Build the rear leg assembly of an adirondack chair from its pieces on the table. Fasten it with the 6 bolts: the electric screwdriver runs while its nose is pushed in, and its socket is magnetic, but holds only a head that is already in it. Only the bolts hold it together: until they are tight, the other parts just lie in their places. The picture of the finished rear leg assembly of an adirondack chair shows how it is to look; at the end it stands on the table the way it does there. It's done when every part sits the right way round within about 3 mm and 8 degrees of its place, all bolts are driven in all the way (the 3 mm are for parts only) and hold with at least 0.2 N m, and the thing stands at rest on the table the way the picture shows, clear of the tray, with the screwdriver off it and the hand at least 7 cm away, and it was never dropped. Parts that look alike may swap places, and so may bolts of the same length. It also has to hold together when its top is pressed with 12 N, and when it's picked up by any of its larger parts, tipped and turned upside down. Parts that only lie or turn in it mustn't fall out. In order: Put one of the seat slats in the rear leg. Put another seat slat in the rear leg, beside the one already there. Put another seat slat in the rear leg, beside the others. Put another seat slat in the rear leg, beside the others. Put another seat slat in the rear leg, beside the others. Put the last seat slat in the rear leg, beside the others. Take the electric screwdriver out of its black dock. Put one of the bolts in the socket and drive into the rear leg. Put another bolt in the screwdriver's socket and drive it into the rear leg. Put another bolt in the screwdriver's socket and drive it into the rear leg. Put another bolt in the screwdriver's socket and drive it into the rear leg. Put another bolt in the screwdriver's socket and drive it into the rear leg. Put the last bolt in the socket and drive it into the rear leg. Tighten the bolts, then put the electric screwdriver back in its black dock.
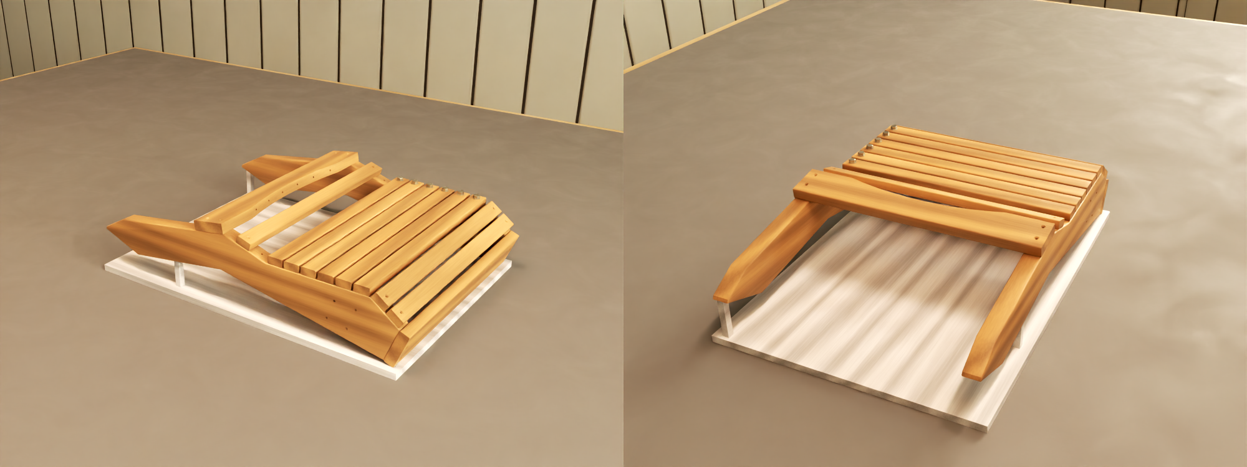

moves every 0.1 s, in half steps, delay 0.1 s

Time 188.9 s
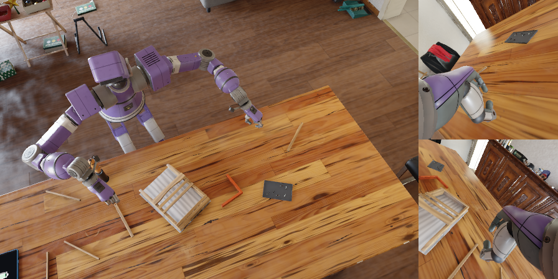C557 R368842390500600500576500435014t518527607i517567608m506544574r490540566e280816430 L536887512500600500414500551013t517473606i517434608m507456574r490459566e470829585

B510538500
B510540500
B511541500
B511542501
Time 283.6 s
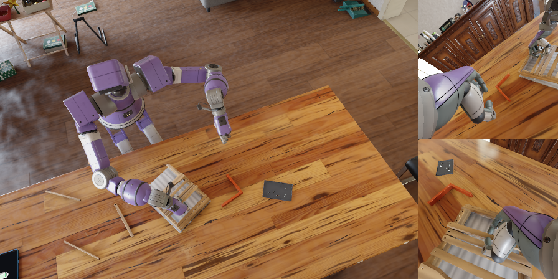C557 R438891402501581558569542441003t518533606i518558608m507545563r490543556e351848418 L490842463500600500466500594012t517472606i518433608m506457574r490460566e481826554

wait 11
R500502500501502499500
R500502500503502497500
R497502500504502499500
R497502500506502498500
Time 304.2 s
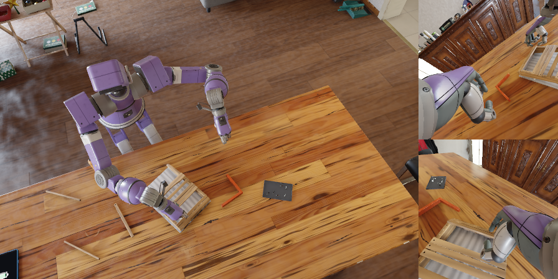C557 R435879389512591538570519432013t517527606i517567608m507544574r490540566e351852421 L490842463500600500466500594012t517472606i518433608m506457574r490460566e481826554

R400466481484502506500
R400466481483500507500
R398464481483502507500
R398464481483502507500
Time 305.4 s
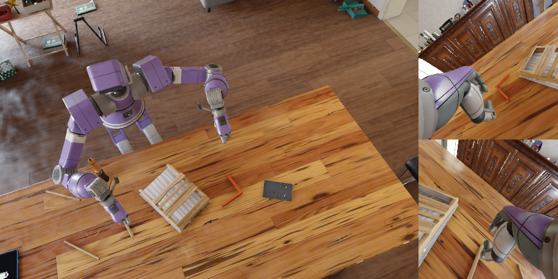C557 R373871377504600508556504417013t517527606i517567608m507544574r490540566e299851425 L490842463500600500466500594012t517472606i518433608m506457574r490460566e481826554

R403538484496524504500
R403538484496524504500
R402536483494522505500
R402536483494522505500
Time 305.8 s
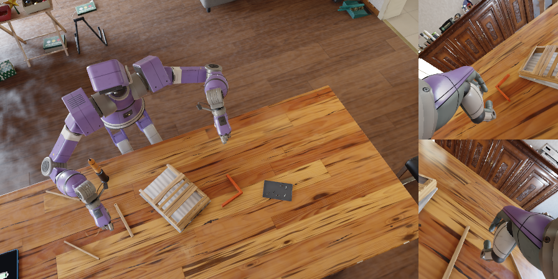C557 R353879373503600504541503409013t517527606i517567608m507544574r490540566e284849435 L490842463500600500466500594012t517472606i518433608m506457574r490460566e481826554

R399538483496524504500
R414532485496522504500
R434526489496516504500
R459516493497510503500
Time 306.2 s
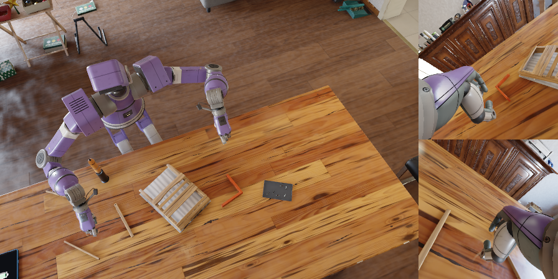C557 R334885370501600500526500404013t517527606i517567608m507544574r490540566e275848445 L490842464500600500466500594012t517472606i518433608m506457574r490460566e481826554

hold
R496500498
hold
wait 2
B497500495
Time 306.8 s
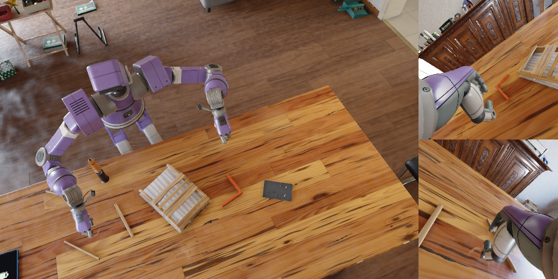C557 R330887369500600499524499403013t517527606i517567608m507544574r490540566e274848448 L490842463500600500466500594012t517472606i518433608m506457574r490460566e481826554

B492500484
B484501468
Ri500499500 B476501454
B469502442
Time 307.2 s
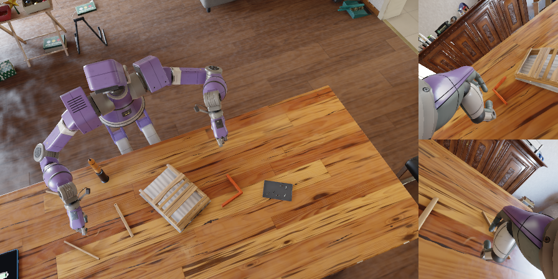C557 R319887374500600500518500402013t517527606i517567608m507544574r490540566e269848454 L484843459500600500472500596012t517472606i518433608m506457574r490460566e480826551

B465503433
R501500501 B462503427
B460503424
B460503424
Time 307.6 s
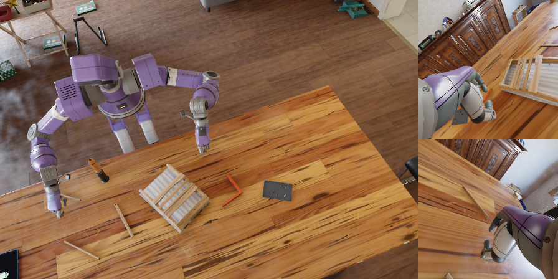C557 R281887402500600499496499400013t517527606i517566608m507544574r490540566e248848493 L460842448500600500493500600012t517472606i518433608m506457574r490460566e476826538

B462504427
B466503435
B472502446
B479501459
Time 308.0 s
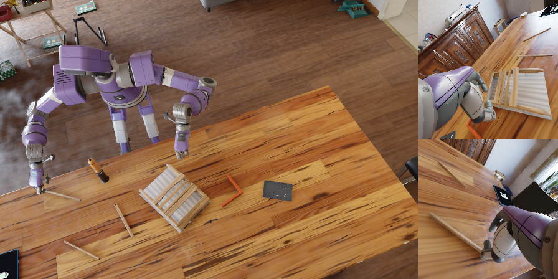C557 R255887429500600499479499402013t517527606i517566608m507544574r490540566e240848521 L440842444500600500510500599012t517472606i518433608m506457574r490460566e472826530

B487501473
B495500489
hold
hold
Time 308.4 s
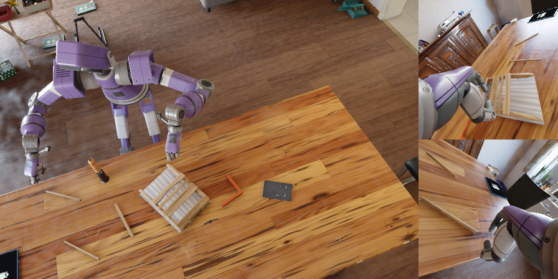C557 R247887440500600499472499404013t517527606i517566608m507544574r490540566e237848537 L432842443500600500517500599012t517472606i518433608m506457574r490460566e469826526

hold
hold
hold
hold
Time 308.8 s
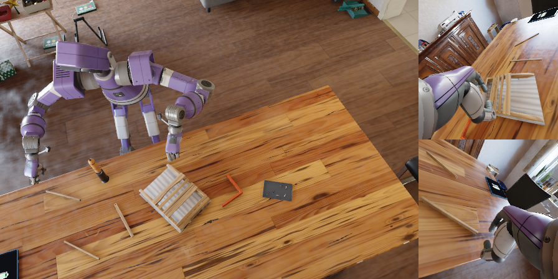C557 R247887440499600500472499404013t517527606i517566608m507544574r490540566e237848536 L432842442500600500517500599012t517472606i518433608m506457574r490460566e469826526

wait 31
R506504495499500496500
R521514484496500490500
R537524472494500481500
R555534459492500473500
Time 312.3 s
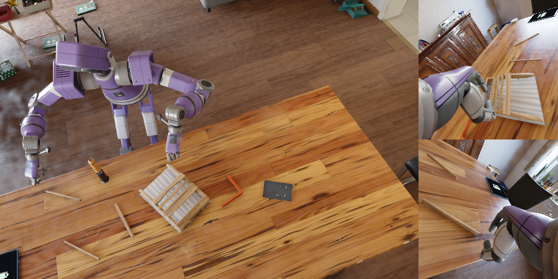C557 R250889438504600498472499404013t517527606i517566608m507544574r490540566e239851534 L432842443500600500517500599012t517472606i518433608m506457574r490460566e469826526

R564540451491500465500
R567544451491498465500
R565546453489498467500
R559548458489500470500
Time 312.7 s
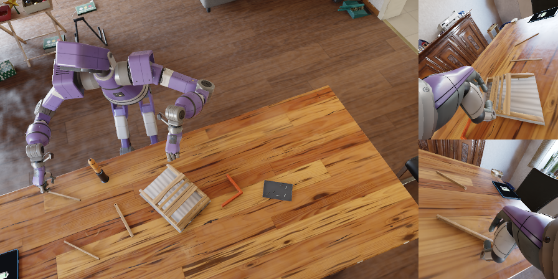C557 R263897428527596493473500404013t517527606i517566608m507544574r490540566e246859528 L432842442500600500517500599012t517472606i518433608m506457574r490460566e469826526

R546546467493500477500
R528538480495500486500
R510530494
R503528500
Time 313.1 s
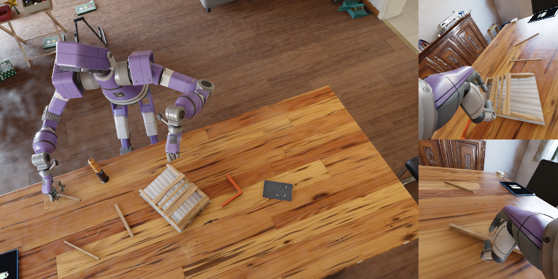C557 R272905422540591489473500404013t517527606i517566608m507544574r490540566e251863526 L432842442500600500517500599012t517472606i518433608m506457574r490460566e469826526

R501522501
R500512500
hold
hold
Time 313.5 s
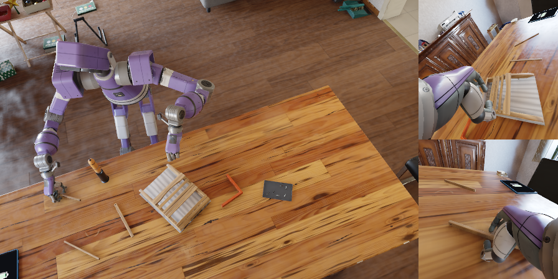C557 R272908422540591488473499404013t517527606i517566608m507544574r490540565e253864526 L432842443500600500517500599012t517472606i518433608m506457574r490460566e469826526

Rr501500502
Rm499500500
hold
R501506504r500500502
R502508509
R505508512
R505508514503500497500r500500502
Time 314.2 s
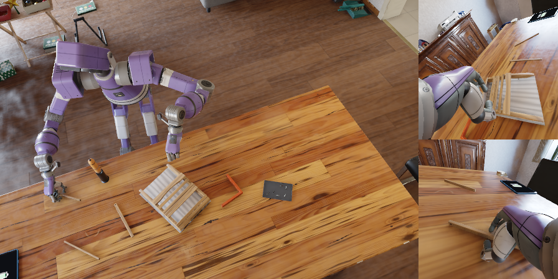C557 R272908422540591488473499404013t517527606i517566608m506544574r490540566e253864527 L432842443500600500517500599012t517472606i518433608m506457574r490460566e469826526

R505506514
R503502513
R502494509r499500503
R499476499r499500500
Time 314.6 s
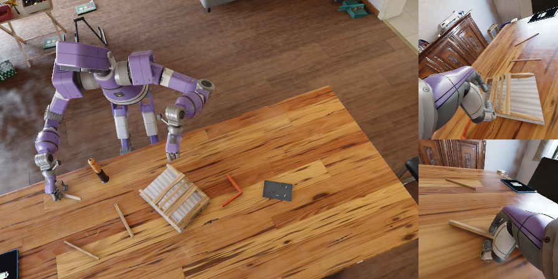C557 R273908425540591489473500404013t517527606i517566608m506544574r490540567e252864528 L432842442500600500517500599012t517472606i518433608m506457574r490460566e469827526

R496464493r500500499
R493452480
R491442465
R491448465
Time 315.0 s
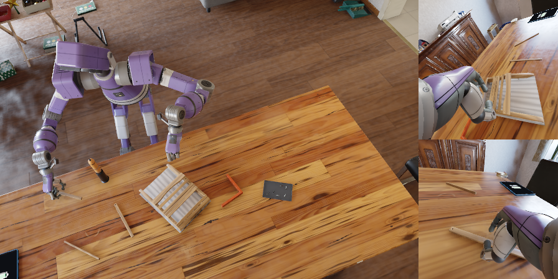C557 R272901423541591489473500404013t517527606i517566608m506544574r490540567e251863526 L432842443500600500517500599012t517472606i518433608m506457574r490460566e469826526

R490456471
R495474483
R498488491
R499498499
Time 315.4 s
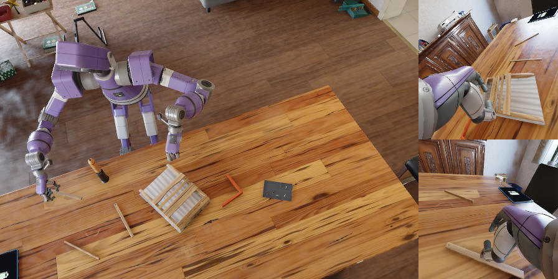C557 R271893417541591489473500404013t517527606i517566608m506544574r490540567e249860520 L432842442500600500517500599012t517472606i518433608m506457574r490460566e469826526

hold
hold
R500500500
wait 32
R502510506
R507538523500502500500
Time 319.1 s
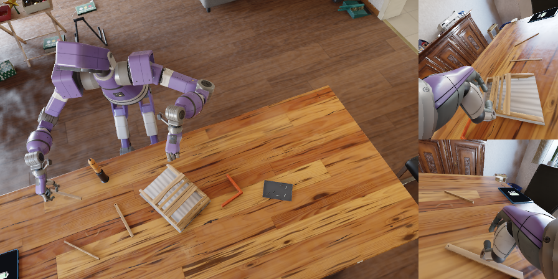C557 R271892417541591489473500404013t517527606i517566608m506544574r490540567e249860520 L432842442500600500517500599012t517472606i518433608m506457574r490460566e469826526

R511562536
R511566533
R506554519
R504542510
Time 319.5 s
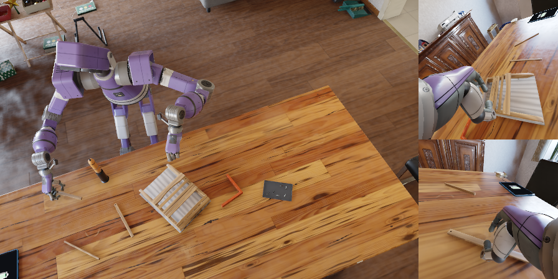C557 R272904423541591489472500404013t517527606i517566608m506544574r490540567e251863526 L432842443500600500517500599012t517472606i518433608m506457574r490460566e469826526

R500528503
R500514500
hold
hold
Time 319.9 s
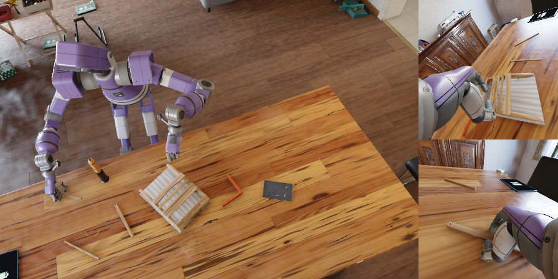C557 R273909423541591489472500404013t517527606i517566608m506544574r490540567e253865527 L432842442500600500517500599012t517472606i518433608m506457574r490460566e469826526

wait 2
R500502500
R500506500
R500512500
R500500500
Ri500501500
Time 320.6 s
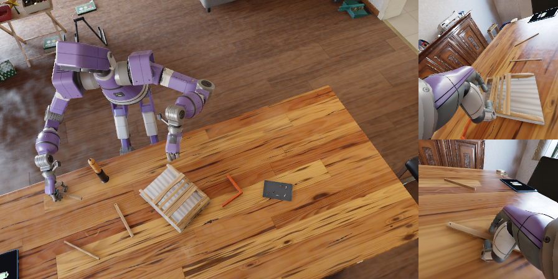C557 R273909423541591488472500404013t517527606i517566608m506544574r490540567e253865527 L432842443500600500517500599012t517472606i518433608m506457574r490460566e469826526

hold
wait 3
Rt500501500i500499500
Rt500505500i500495500
hold
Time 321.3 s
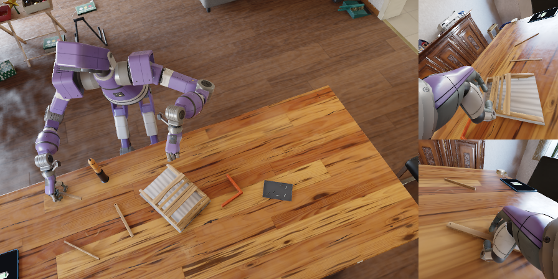C557 R273909423541591489472500404013t517527606i517566608m506544574r490540567e253865527 L432842442500600500517500599012t517472606i518433608m506457574r490460566e469826526

Ri500495500
Rt500502500i501495500
Ri501495500
Rt500502500
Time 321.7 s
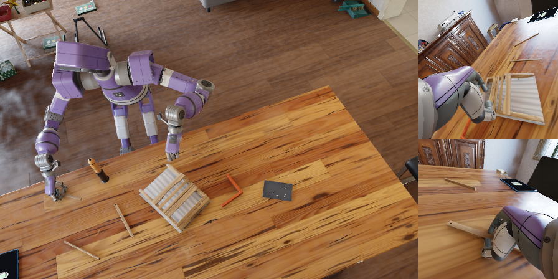C557 R273909423541591489472500404006t517532606i518561608m506544574r490540567e253865527 L432842442500600500517500599012t517472606i518433608m506457574r490460566e469826526

Rt500503500i500499500
Rt500500499i500498499r500500499
Rt501503498i501495497m501500498r500500497
R500502500t501505496i501492495m501500497
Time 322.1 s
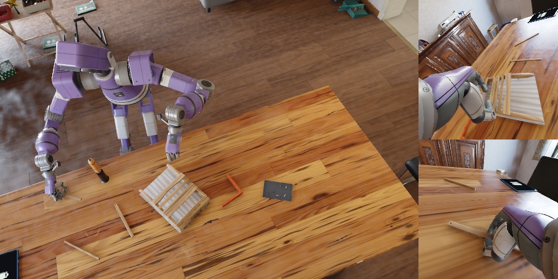C557 R273909423541591489472500404003t517533607i518559608m506544574r490540566e253865527 L432842443500600500517500599012t517472606i518433608m506457574r490460566e469826526

Rt501506497i501493496r500500497
Rt500507497i501492496m500500497r500500497
R500502500m500500497r500500497
Rm500500497r500500497
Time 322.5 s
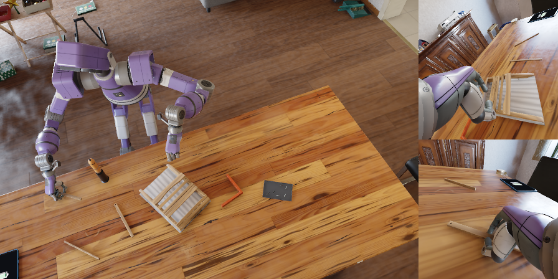C557 R273909423541591489472500404003t518533606i518558608m507544571r490540563e253865527 L432842443500600500517500599012t517472606i518433608m506457574r490460566e469826526

Rm500500497r500500497
Rm500500497
Rm500500497r500501497
Rm500500497
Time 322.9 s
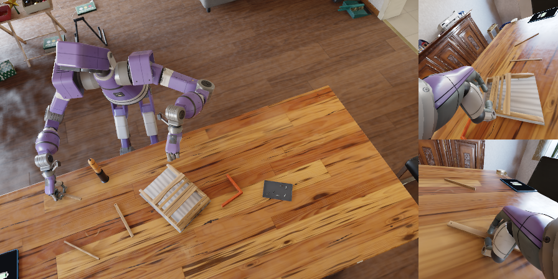C557 R273909423541591489472500404003t518533606i518558608m507544567r490540559e253865527 L432842443500600500517500599012t517472606i518433608m506457574r490460566e469826526

hold
Rm500501498r500501499
hold
Rr499501499
Rr499501499
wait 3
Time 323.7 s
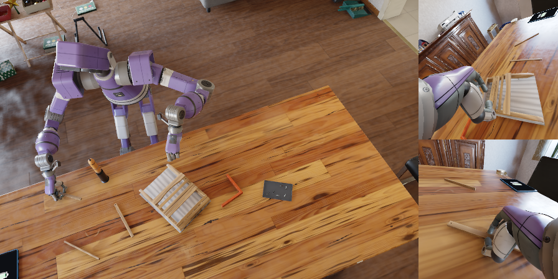C557 R273909423541591489472500404003t518533606i518558608m507545563r489543556e253865527 L432842443500600500517500599012t517472606i518433608m506457574r490460566e469826526

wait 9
R500494500
R500484500
R504472499500498500500
R510462499501494499500
R530450495504490499500
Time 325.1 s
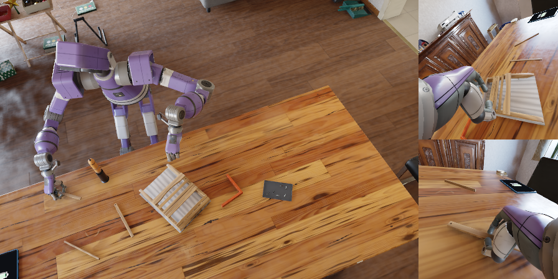C557 R273906423541591489473500404003t518533606i518558608m507545563r489543556e252864527 L432842442500600500517500599012t517472606i518433608m506457574r490460566e469826526

R552440489507486499500
R569438487509482498500
R579438486510482496500
R582440486511480498500
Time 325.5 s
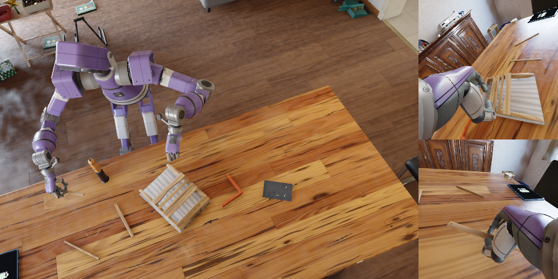C557 R284893422543590498483506402003t518533606i518558608m507545563r489543556e251861518 L432842442500600500517500599012t517472606i518433608m506457574r490460566e469826526

R584436486511480498500
R582438486509480498500
R584436486509482498500
R584436486510482496500t500506497
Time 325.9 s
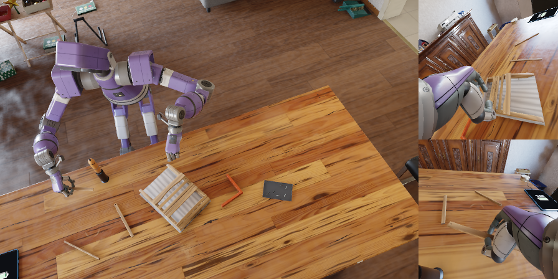C557 R301881420543590510497513401003t518533606i518558608m507545563r489543556e256859503 L432842442500600500517500599012t517472606i518433608m506457574r490460566e469826526

R582436486510480496500
R582438486510480496500
R580440485509482498500
R585438484509482498500
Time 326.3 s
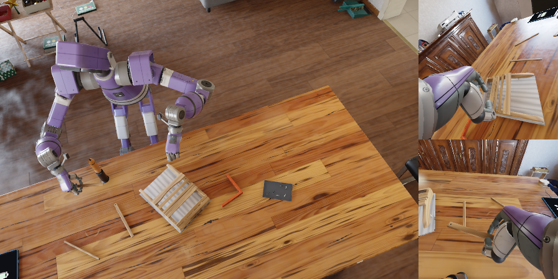C557 R316869418543588521509519402003t517533606i518558608m507545563r489543556e262856491 L432842442500600500517500599012t517472606i518433608m506457574r490460566e469826526

R583440485509480498500
R584438486510480496500
R580440488511482498500
R567450491509486498500i501493497
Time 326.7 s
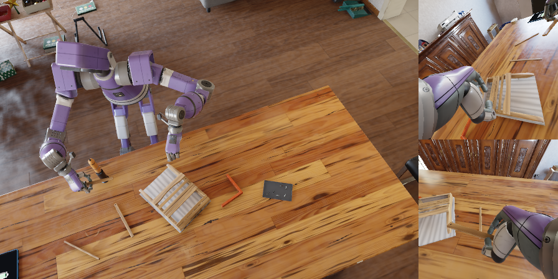C557 R334857415541585533523525406003t517533607i518558608m507545563r489543556e275849477 L432842442500600500517500599012t517472606i518433608m506457574r490460566e469826526

R553462493504488499500
R529480496
Rt500505497
Ri501494496
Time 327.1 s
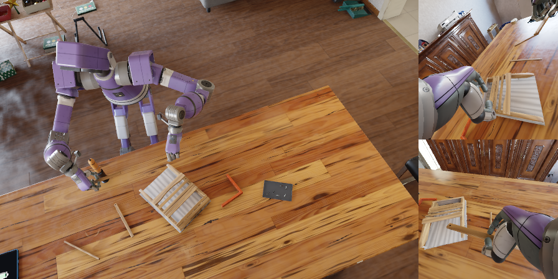C557 R345848414538583540531529409003t517533606i518558608m507545563r489543556e284842469 L432842442500600500517500599012t517472606i518433608m506457574r490460566e469826526

R500500500
Rt500504498i501494497
hold
Ri501494497e485488498
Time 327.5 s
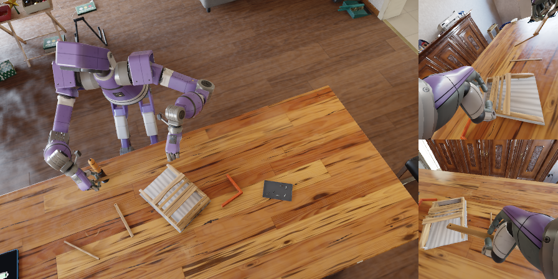C557 R345848414538584540530529409003t517533606i518558608m507545563r489543556e284842469 L432842442500600500517500599012t517472606i518433608m506457574r490460566e469826526

Re469476495
Re461468495
Re461466495
hold
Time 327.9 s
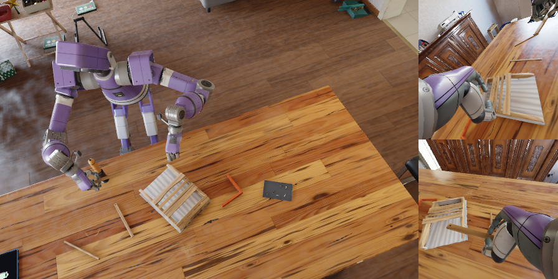C557 R345848414538584540531529409003t517533607i518558608m507545563r489543556e277836468 L432842442500600500517500599012t517472606i518433608m506457574r490460566e469826526

R499500499501500499500i501495497
hold
hold
hold
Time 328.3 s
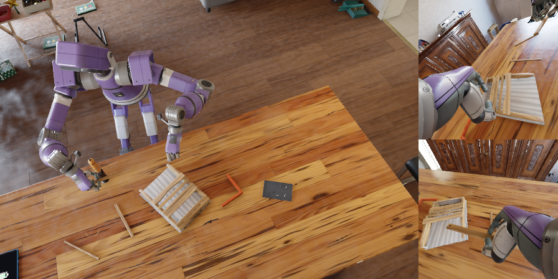C557 R345848414538583540531530410003t517533607i518558608m507545563r489543556e276836468 L432842442500600500517500599012t517472606i518433608m506457574r490460566e469826526

hold
B500500501
B504501508
B511504520
R501500499 B519508536
B526511550
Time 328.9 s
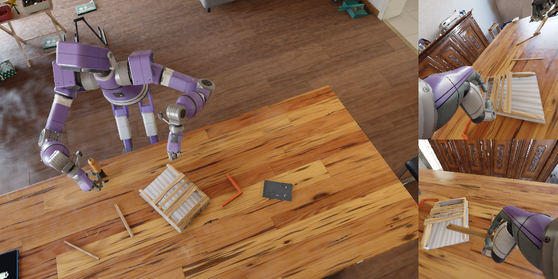C557 R348848413538583541533529410003t517533607i518558608m507545563r489543556e279836465 L435842443500600500515500599012t517472606i518433608m506457574r490460566e471826527

B531513562
B536515570
B538517575
B538517576
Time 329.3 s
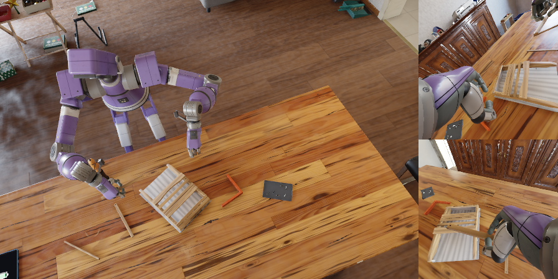C557 R379848403530583547547529417003t517533607i518558608m507545563r489543556e301836443 L459842448500600500498500600012t517472606i518433608m506457574r490460566e480826537

B538517577
B535515570
B532514563
B526511551
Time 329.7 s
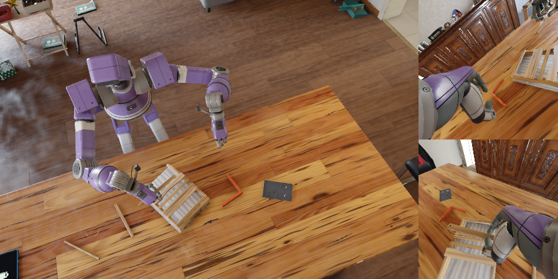C557 R424848399518583553565530430003t517533607i518558608m507545563r489543556e342835418 L492842461500600500475500597012t517472606i518433608m506457574r490460566e492826554

B519508538
B511504522
hold
hold
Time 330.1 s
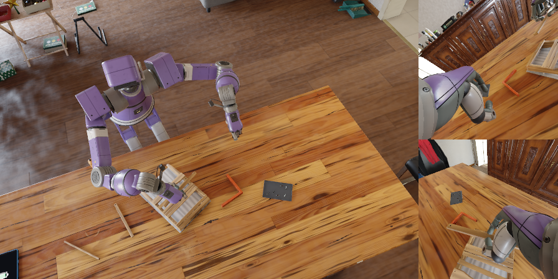C557 R442848400513583554572530437003t517533607i518558608m507545563r489543556e355835413 L504843468499600500466500594012t517472606i518433608m506457574r490460566e494826559

hold
hold
hold
hold
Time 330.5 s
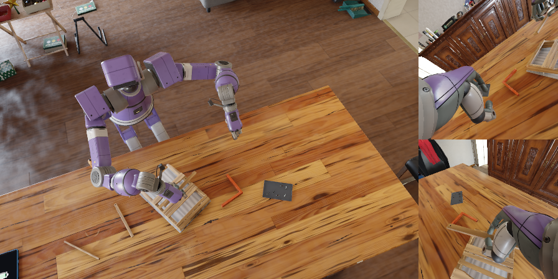C557 R441848400513583554572530437003t517533607i518558608m507545563r489543556e355836413 L503842469500600500466500594012t517472606i518433608m506457574r490460566e494826559

hold
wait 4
R500502500
R500516500
R501536499
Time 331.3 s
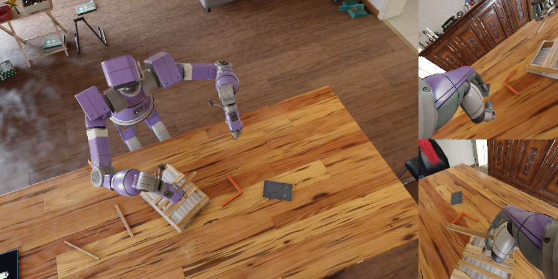C557 R442848400513583554572530437003t517533607i518558608m507545563r489543556e355836413 L503842469500600500466500594012t517472606i518433608m506457574r490460566e494826559

R499558499
R499576499
R497586500
R499592501
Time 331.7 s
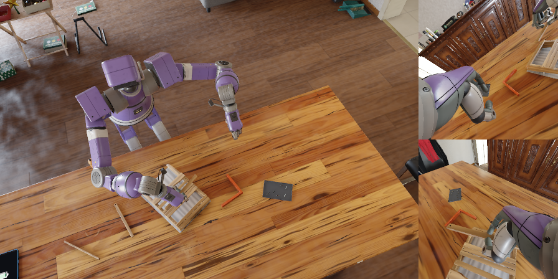C557 R441859400513583554572530437003t517533607i518558608m507545563r489543556e353840415 L503842469500600500466500594012t517472606i518433608m506457574r490460566e494826559

R499588501
R500584500
R500562500
R500544500
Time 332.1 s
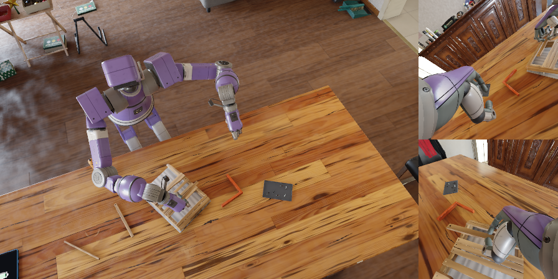C557 R441877400513583554572530437003t517533607i518558608m507545563r489543556e351848419 L503842469500600500466500594012t517472606i518433608m506457574r490460566e494826559

R500530500
R500524500
R500514500
R500506500
